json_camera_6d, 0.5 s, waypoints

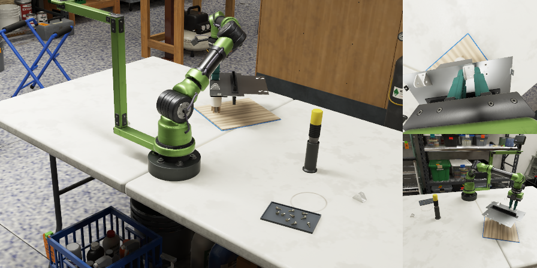R 55 -231 2152, -3 90 43, 1 -43 90, 22. Camera 1618, 3 -90 -43
{"arm": {"position": [0.055, -0.231, 2.152], "rotation": [-0.999, -0.036, -0.003, 0.012, -0.428, 0.904], "gripper": 0.022}}

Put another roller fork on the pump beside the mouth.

{"arm": {"position": [0.073, -0.266, 2.167], "rotation": [-0.999, -0.038, 0.001, 0.017, -0.428, 0.904], "gripper": 0.000}}
